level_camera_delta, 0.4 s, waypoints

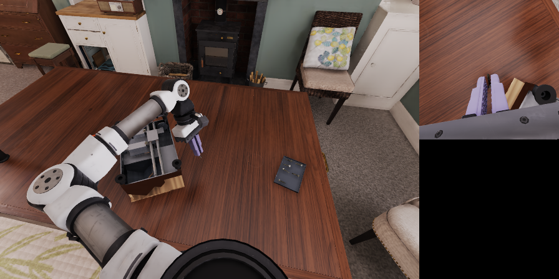R -41 534 427, 26 92 -28, -51 -12 -86, 8. Base. Head 11 48. Camera 686, 0 74 67, 100 0 0

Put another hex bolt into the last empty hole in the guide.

R336492520520501524492 B500500500
